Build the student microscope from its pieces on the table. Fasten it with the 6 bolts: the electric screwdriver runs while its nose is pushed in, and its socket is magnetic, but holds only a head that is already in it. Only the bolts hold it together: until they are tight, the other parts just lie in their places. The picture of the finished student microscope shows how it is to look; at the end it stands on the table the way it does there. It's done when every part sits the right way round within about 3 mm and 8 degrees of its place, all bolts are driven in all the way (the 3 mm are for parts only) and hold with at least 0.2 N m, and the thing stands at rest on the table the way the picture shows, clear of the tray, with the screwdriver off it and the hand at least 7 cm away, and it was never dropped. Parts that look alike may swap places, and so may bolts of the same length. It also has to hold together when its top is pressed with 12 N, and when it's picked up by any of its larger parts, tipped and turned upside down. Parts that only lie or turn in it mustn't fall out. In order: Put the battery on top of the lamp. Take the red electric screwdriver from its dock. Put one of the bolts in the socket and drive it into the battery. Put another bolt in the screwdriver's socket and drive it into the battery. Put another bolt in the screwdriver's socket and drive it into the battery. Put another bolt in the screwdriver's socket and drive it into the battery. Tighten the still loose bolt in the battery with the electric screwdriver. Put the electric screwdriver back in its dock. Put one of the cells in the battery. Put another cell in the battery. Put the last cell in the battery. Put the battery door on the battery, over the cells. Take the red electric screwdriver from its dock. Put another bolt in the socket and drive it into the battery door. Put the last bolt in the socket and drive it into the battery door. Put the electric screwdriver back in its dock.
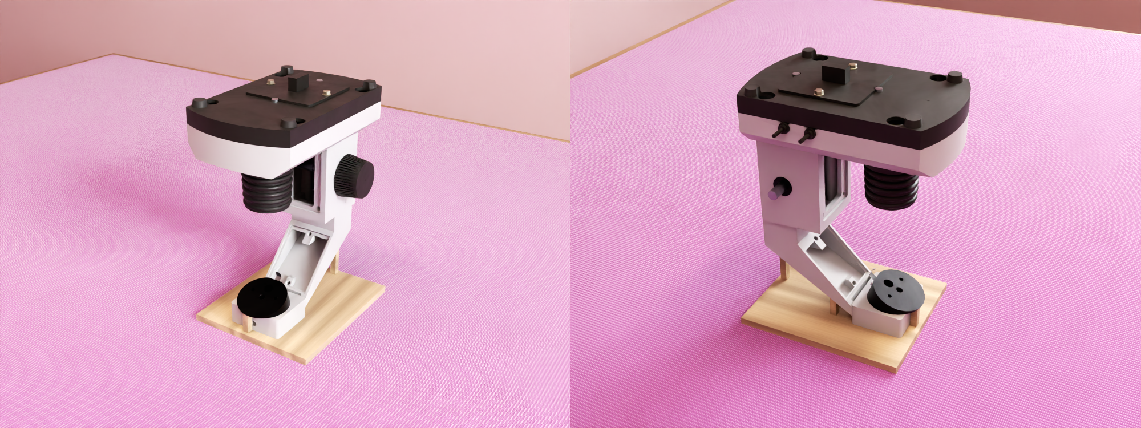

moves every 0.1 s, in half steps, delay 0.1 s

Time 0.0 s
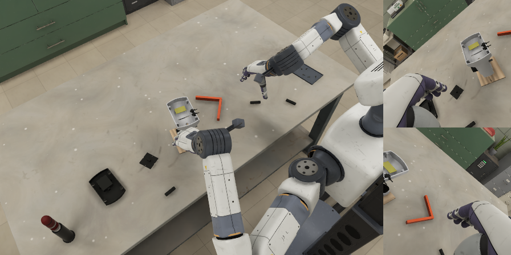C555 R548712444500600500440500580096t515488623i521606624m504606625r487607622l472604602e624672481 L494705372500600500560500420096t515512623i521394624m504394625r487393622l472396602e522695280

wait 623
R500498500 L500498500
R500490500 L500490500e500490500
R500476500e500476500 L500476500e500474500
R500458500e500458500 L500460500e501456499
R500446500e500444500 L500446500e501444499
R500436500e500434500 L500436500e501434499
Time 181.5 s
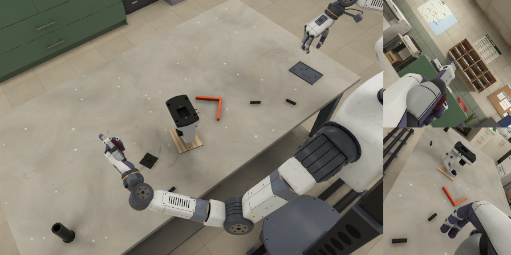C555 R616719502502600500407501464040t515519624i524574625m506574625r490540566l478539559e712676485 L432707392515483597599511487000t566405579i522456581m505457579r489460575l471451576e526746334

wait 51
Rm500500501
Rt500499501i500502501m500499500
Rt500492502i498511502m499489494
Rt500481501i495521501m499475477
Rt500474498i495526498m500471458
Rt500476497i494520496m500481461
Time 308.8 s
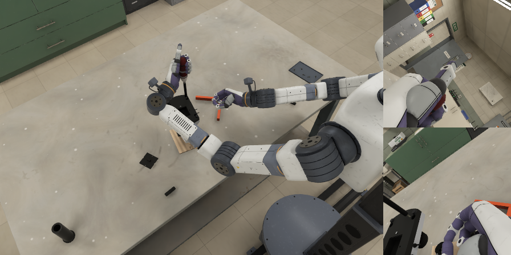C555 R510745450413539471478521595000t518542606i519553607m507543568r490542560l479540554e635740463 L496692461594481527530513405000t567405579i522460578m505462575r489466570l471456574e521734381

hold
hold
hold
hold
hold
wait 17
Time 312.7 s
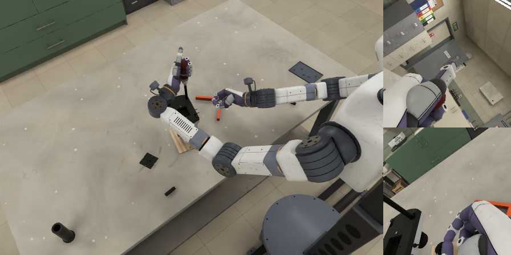C555 R510744450413539471478521595000t518542606i519553607m507543568r490542560l479540554e635740463 L496696461594481527530513405000t567405579i522460578m505462575r489466570l471456574e522735380

hold
hold
hold
L500500500
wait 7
Le505502507
hold
hold
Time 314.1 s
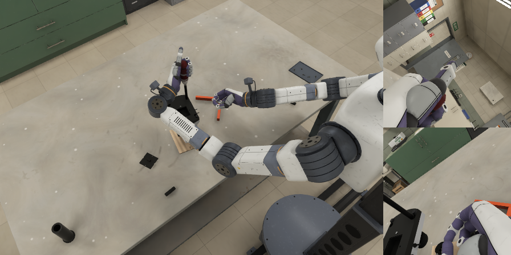C555 R510745450413539471478521595000t518542606i519553607m507543568r490542560l479540554e635740463 L496696461594481527530513405000t567405579i522460578m505462575r489466570l471456574e522735381

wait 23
L500498500
L500496500
hold
L501496501
hold
L500498503
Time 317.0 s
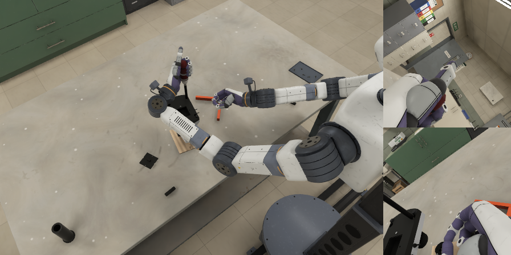C555 R510745450413539471478521595000t518542606i519553607m507543568r490542560l479540554e635740463 L496695462594481527530513405000t567405579i522460578m505462575r489466570l471456574e522735381

L499500504
L497502503
L497502500
L498500496
hold
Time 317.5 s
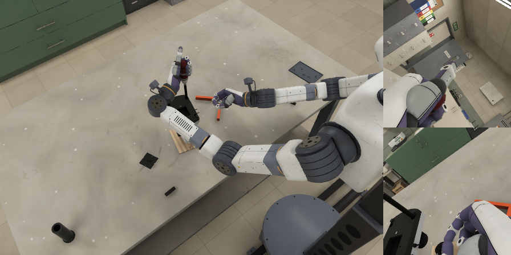C555 R510744450413539471478521595000t518542606i519553607m507543568r490542560l479540554e635740463 L496696462594481527530513405000t567405579i522460578m505462575r489466570l471456574e522735381

L501502496
hold
L503502500
hold
L503500503
L500500503
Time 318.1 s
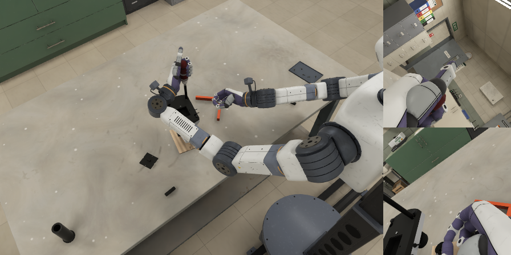C555 R510744450413539471478521595000t518542606i519553607m507543568r490542560l479540554e635740463 L496696462594482527530513405000t567406579i522460578m505462575r489466570l471456574e522735381

hold
L499500501r500499495
L497500500
hold
L497498497
L500500497i500501496
hold
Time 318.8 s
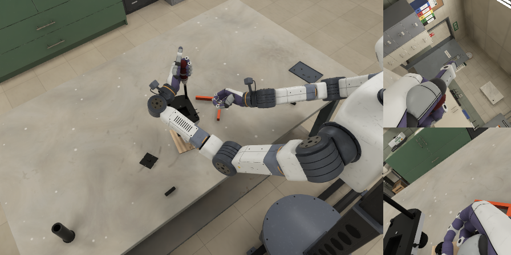C555 R510744450413539471478521595000t518542606i519553607m507543568r490542560l479540554e635740463 L496696462594481527530513405000t567406579i522460578m505462575r489466569l471456574e522735381

L503500500
hold
Lm500499494
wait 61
L500498500
hold
L500496500
L501496501
hold
hold
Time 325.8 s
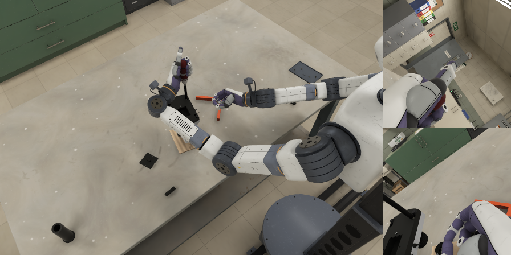C555 R510745450413539471478521595000t518542606i519553607m507543568r490542560l479540554e635740463 L496696462594481527530513405000t567406579i522460577m505462574r489466569l471456574e522735381

L500500500
hold
L499502499
hold
L500500497
hold
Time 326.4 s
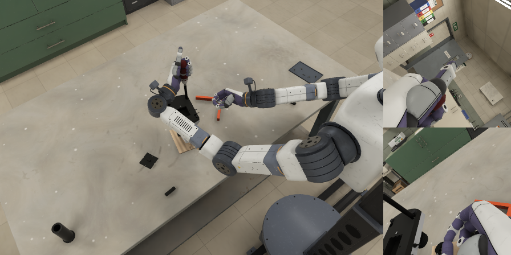C555 R510744450413539471478521595000t518542606i519553607m507543568r490542560l479540554e635740463 L496696462594481527530513405000t567406579i522460577m505462574r489466569l471456574e522735381

L503502497
hold
L504502501i500501495
L502502504
L500500506
L497500503
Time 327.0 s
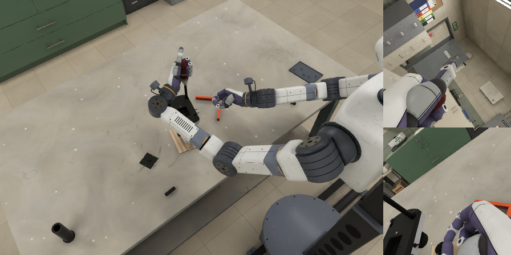C555 R510744450413539471478521595000t518542606i519553607m507543568r490542560l479540554e635740463 L497696462595482527530513405000t567406579i522461577m505463574r489466569l471456574e522735381

L496500502l500501498
L496500499
L497498497
L498498496m500499494
L501500496r500499495
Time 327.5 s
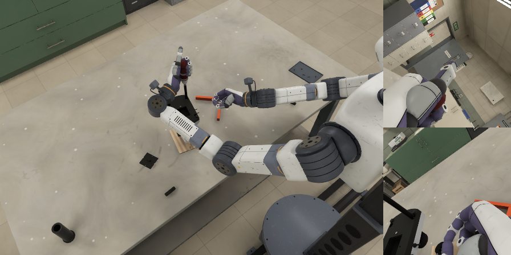C555 R510744450413539471478521595000t518542606i519553607m507543568r490542560l479540554e635740463 L496696462594481527530512405000t567406579i522461577m505463574r489466569l471456574e522735381

L503500497
L506500500
hold
L502500504
Lm500499494
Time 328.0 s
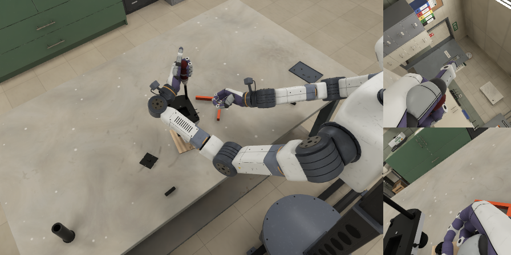C555 R510744450413539471478521595000t518542606i519553607m507543568r490542560l479540554e635740463 L497696461594482527530513405000t567406579i522461577m505463574r489467569l471456573e522735381

L499500501
hold
L499500499
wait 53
L500498500
L500496500
L500498503
hold
L500500503r500499495
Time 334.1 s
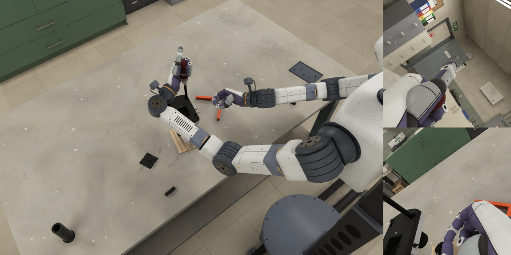C555 R510745450413539471478521595000t518542606i519553607m507543568r490542560l479540554e635740463 L496696462594481527530513405000t567406579i522461577m505463574r489467569l471456573e522735381

L497500500
L496500499
L496500496
L500502494
L503500494
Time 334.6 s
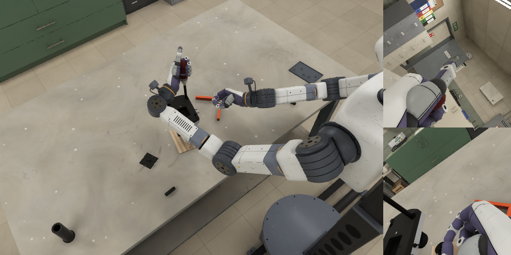C555 R510744450413539471478521595000t518542606i519553607m507543568r490542560l479540554e635740463 L496696462594481527530513405000t567406579i522461577m505463574r489467569l471456573e522735381

hold
L506500500m500499493
L504500501
L504500504
L500500506
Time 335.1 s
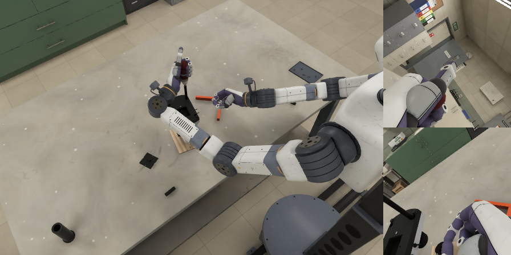C555 R510744450413539471478521595000t518542606i519553607m507543568r490542560l479540554e635740463 L497696461594482527530513405000t567406579i522461577m505463574r489467569l471457573e522735381

L497500506
L496500502r499499495
L496500499
L497500497
L498500496
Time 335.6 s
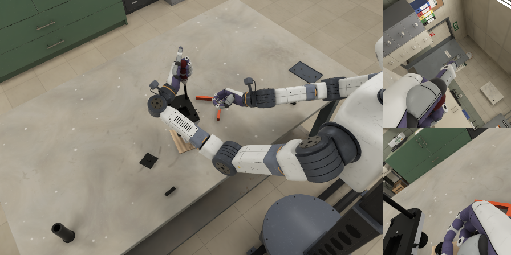C555 R510744450413539471478521595000t518542606i519553607m507543568r490542560l479540554e635740463 L496696462594481527530513405000t567406579i522461577m505463574r489467568l471457573e522735381

L501500496
hold
L503500500
hold
L503498503
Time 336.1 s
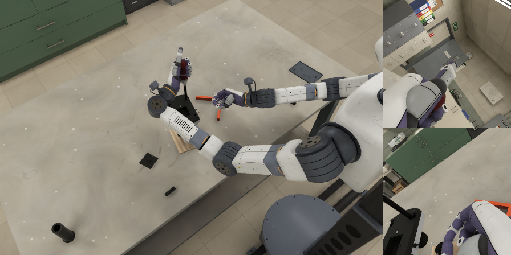C555 R510744450413539471478521595000t518542606i519553607m507543568r490542560l479540554e635740463 L496696461594481527530513405000t567406579i522461577m505463574r488467568l471457573e522735381

L500498503
L499500501
hold
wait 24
L500496500
L500492500
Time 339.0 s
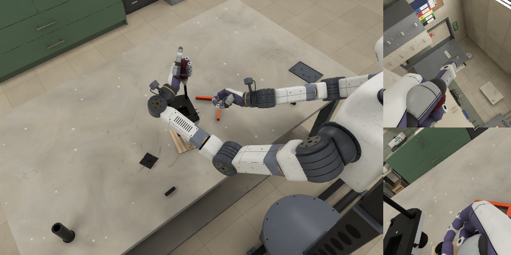C555 R510744450413539471478521595000t518542606i519553607m507543568r490542560l479540554e635740463 L496696462594481527530513405000t567406579i522461577m505463574r488467568l471457573e522735381

L500486500
L501482499
L501478499
L501478499
L500484500
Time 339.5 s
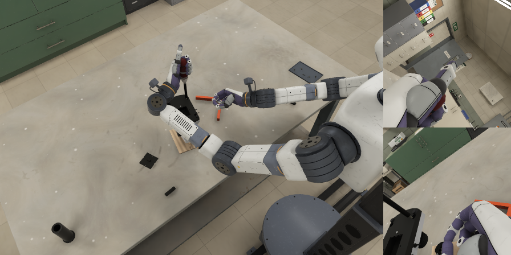C555 R510744450413539471478521595000t518542606i519553607m507543568r490542560l479540554e635740463 L496692462594481527530513405000t567406579i522461577m505463574r488467568l471457573e521734382

hold
L500498500
hold
hold
hold
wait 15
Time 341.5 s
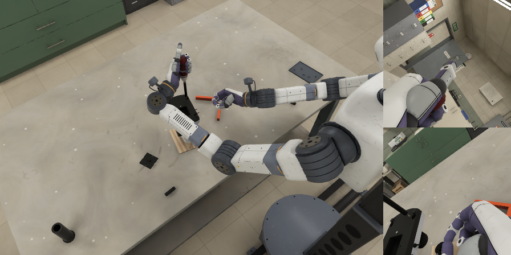C555 R510745450413539471478521595000t518542606i519553607m507543568r490542560l479540554e635740463 L496691462594481527530513405000t567406579i522461577m505463574r488467568l471457573e521734382

hold
hold
hold
hold
hold
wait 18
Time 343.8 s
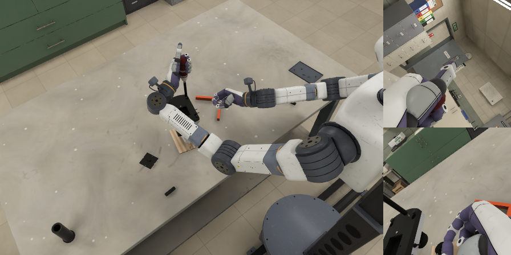C555 R510745450413539471478521595000t518542606i519553607m507543568r490542560l479540554e635740463 L496691462594481527530513405000t567406579i522461577m505463574r488467568l471457573e521734382

hold
hold
hold
hold
hold
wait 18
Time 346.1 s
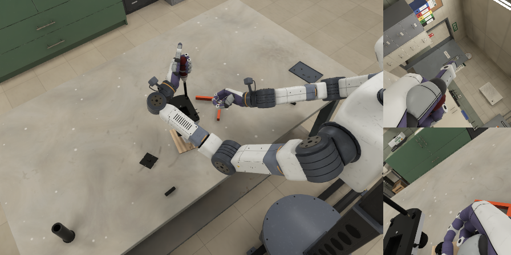C555 R510745450413539471478521595000t518542606i519553607m507543568r490542560l479540554e635740463 L496691462594481527530513405000t567406579i522461577m505463573r488467568l471457573e521734382

hold
hold
hold
hold
hold
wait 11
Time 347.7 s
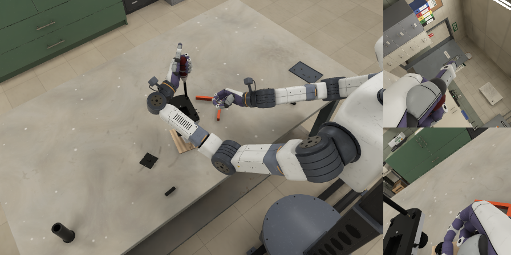C555 R510745450413539471478521595000t518542606i519553607m507543568r490542560l479540554e635740463 L496691462594481527530513405000t567406579i522461577m505463573r488467568l471457573e521734382

hold
hold
hold
hold
hold
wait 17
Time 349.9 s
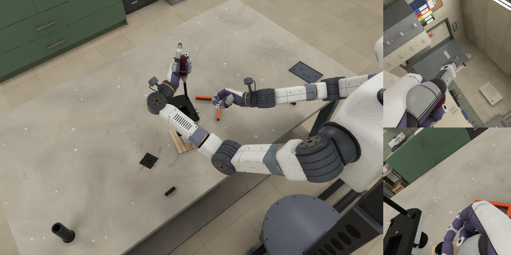C555 R510745450413539471478521595000t518542606i519553607m507543568r490542560l479540554e635740463 L496691462594481527530513405000t567406579i522461577m505463573r488467568l471457573e521734382

hold
hold
hold
hold
hold
hold
hold
hold
hold
hold
hold
hold
hold
Lr500498495
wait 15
L501500499
L501506499
L503514500
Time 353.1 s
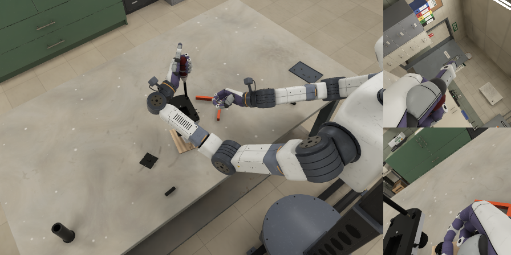C555 R510745450413539471478521595000t518542606i519553607m507543568r490542560l479540554e635740463 L496691462594481527530513405000t567406579i522461577m505463573r489467568l471457573e521734382

L503518503
L503516503
L501512501
hold
L501504499
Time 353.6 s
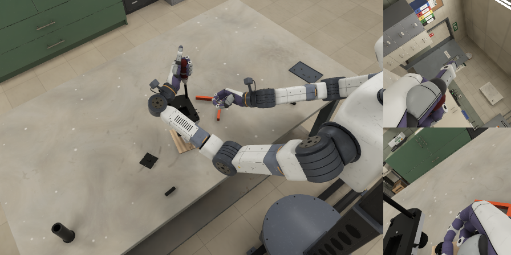C555 R510745450413539471478521595000t518542606i519553607m507543568r490542560l479540554e635740463 L496695462594481527530513405000t567406579i522461577m505463573r489467568l471457573e522735381

hold
hold
L500500500
hold
L500502500
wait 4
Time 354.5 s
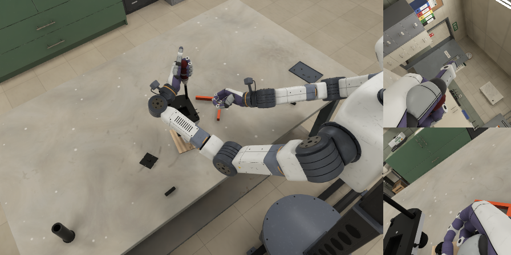C555 R510744450413539471478521595000t518542606i519553607m507543568r490542560l479540554e635740463 L497696462594481527530513405000t567406579i522461577m505463573r489467568l471457573e522735381

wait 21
L500500500
L500498500
L500496500
L500496503
L500498503
L500500503
L499500501
hold
L497500500
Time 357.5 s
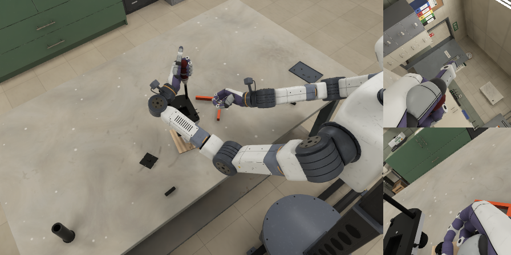C555 R510744450413539471478521595000t518542606i519553607m507543568r490542560l479540554e635740463 L496696463594481527530513405000t567406579i522461577m505463573r489467568l471457573e522735382

L497500497
L498500496
L501500496
hold
L504500498
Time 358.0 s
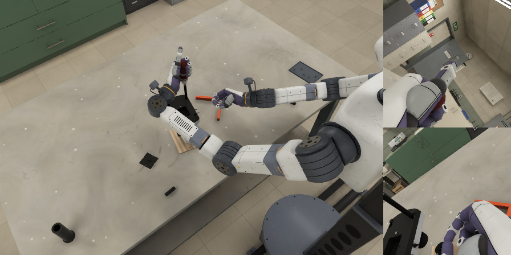C555 R510744450413539471478521595000t518542606i519553607m507543568r490542560l479540554e635740463 L496696462594481527530513405000t567406579i522461577m505463573r489467568l471457573e522735381

L504500501
L503502503
hold
L500500503
L499500501
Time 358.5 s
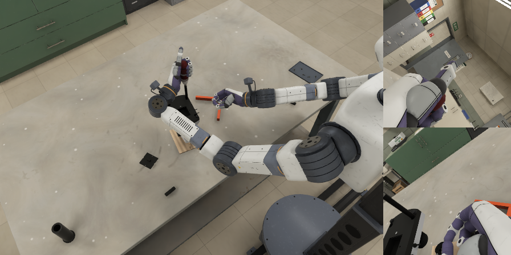C555 R510745450413539471478521595000t518542606i519553607m507543568r490542560l479540554e635740463 L496697462594481527530513405000t567406579i522461577m505463573r489467568l471457573e522735381

L497502500
hold
L500500497
L501500496
L503500497
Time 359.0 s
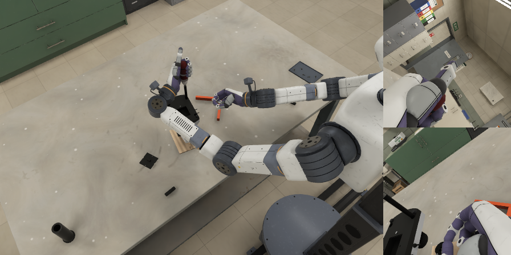C555 R510745450413539471478521595000t518542606i519553607m507543568r490542560l479540554e635740463 L496697462594481527530513405000t567406579i522461577m505463573r489467568l471457573e522735381

hold
L501502501
L501502501
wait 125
L500502503
hold
L500500503
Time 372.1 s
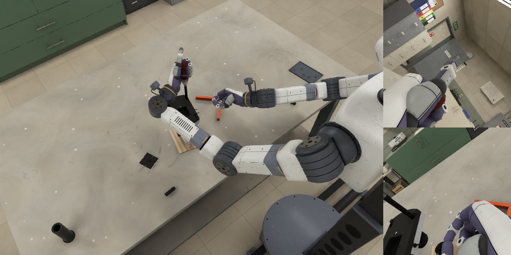C555 R510744450413539471478521595000t518542606i519553607m507543568r490542560l479540554e635740463 L497697462594482527530513405000t568406579i522461577m505463573r489467568l471457573e522735381

hold
hold
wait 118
L501502501
L503504500
L504506501
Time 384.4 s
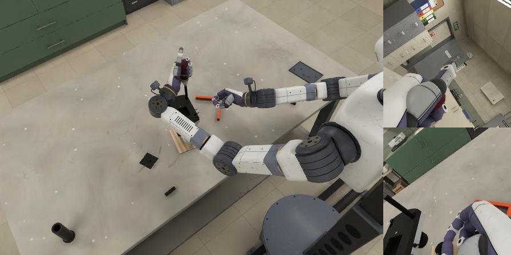C555 R510744450413539471478521595000t518542606i519553607m507543568r490542560l479540554e635740463 L497697463594481527530512405000t568406579i522461577m505463573r489467568l471457573e523735381

L501510501
L501510501
hold
hold
L499508501
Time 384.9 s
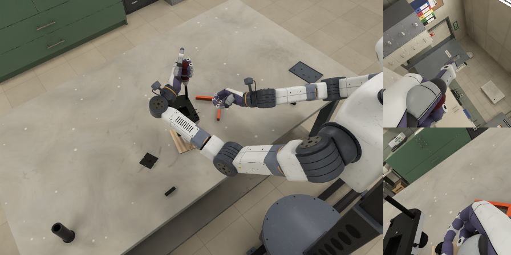C555 R510744450413539471478521595000t518542606i519553607m507543568r490542560l479540554e635740463 L497698462595483527530513405000t568406579i522461577m505463573r489467568l471457573e523735381

hold
hold
hold
L499508501
hold
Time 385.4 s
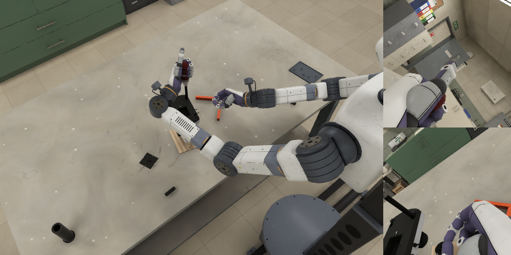C555 R510744450413539471478521595000t518542606i519553607m507543568r490542560l479540554e635740463 L497698462595483527530513405000t568406579i522461577m505463573r489467568l471457573e523735381

hold
L499508501
L499510501
hold
hold
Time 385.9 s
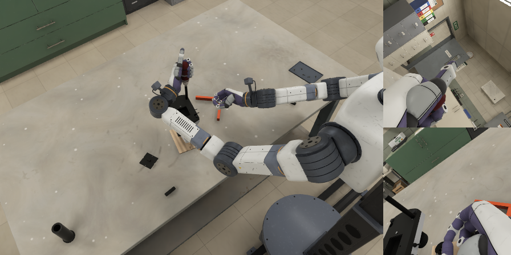C555 R510744450413539471478521595000t518542606i519553607m507543568r490542560l479540554e635740463 L497698462595483528530513405000t568406579i522461577m505463573r489467568l471457573e523736381

hold
hold
hold
hold
hold
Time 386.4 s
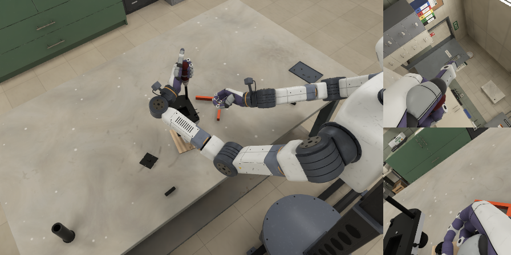C555 R510744450413539471478521595000t518542606i519553607m507543568r490542560l479540554e635740463 L497698462595483528530513405000t568406579i522461577m505463573r489467568l471457573e523736381

hold
hold
hold
hold
hold
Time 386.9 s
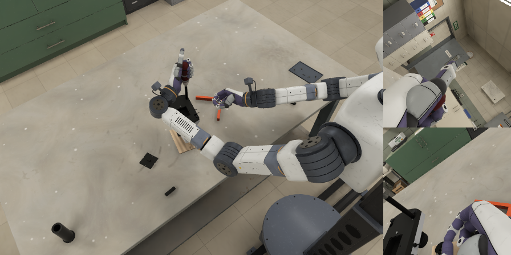C555 R510744450413539471478521595000t518542606i519553607m507543568r490542560l479540554e635740463 L497699462595483528530513405000t568406579i522461577m505463573r489467568l471457573e523736381

hold
hold
hold
hold
hold
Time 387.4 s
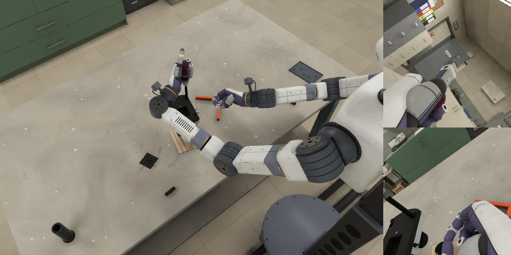C555 R510744450413539471478521595000t518542606i519553607m507543568r490542560l479540554e635740463 L497699462595483527530513405000t568406579i522461577m505463573r489467568l471457573e523736381

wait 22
L499504501
L499500501
L499496501
L499492501
L500488500
L501480499
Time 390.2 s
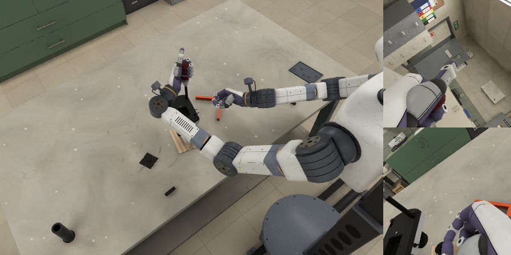C555 R510745450413539471478522595000t518542606i519553607m507543568r490542560l479540554e635740463 L497698463594482527530512405000t568406579i522461577m505463573r489467568l471457573e523735381

L503474497
L501472499
L500470500
L500470500
L501474499
